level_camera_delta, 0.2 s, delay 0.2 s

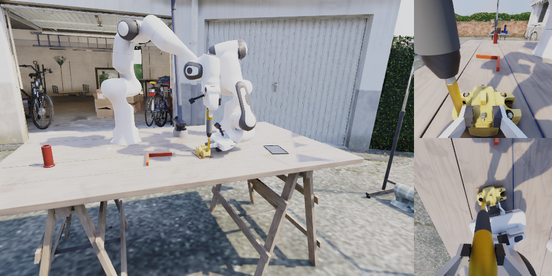R 18 214 1197, 0 100 1, -18 -1 98, 31. L 17 391 1234, -89 16 -42, -42 0 91, 24. Camera 448, 1 28 96, 100 -2 0

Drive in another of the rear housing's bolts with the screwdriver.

R500503500500500500469 L501505501501500499501
